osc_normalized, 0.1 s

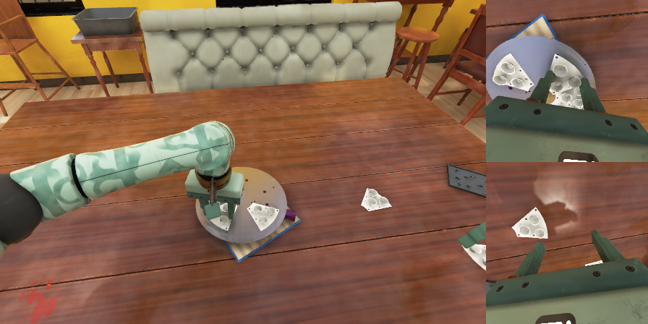R 336 -529 845, -1 21 -98, -15 97 20, 84. L 487 2 823, 0 0 -100, 30 95 0, 49. Base. Head -8 46. Camera 176 -11 1302, 69 -10 -71, -14 -99 0

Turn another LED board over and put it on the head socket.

[-0.015, -0.104, -0.041, -0.077, -0.006, 0.012, -0.52, 0.000, 0.000, 0.000, 0.000, 0.000, 0.000, 0.23, 0.000, 0.000, 0.000, 0.000, 0.000]
